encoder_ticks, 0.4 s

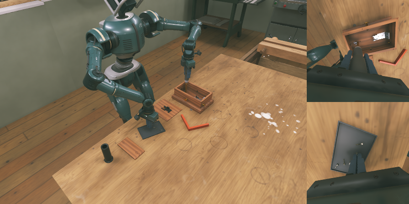R joints 83 40 -120 94 -99 56 138, 444 -219 15, 0 0 -100, -98 -18 0, 2. L joints 81 45 -86 110 -96 91 -54, 425 170 191, 0 0 -100, 87 -49 0, 35. Torso joints 419. Base. Camera 1064 -765 905, -55 53 -65, 72 70 -5
2992,2505,680,3114,920,2687,3613,2,2971,2558,1073,3302,950,3078,1433,35,419,0,0,2048

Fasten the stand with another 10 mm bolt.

3017,2517,676,3138,930,2693,3604,0,2974,2558,1075,3303,954,3082,1434,0,421,0,0,2048
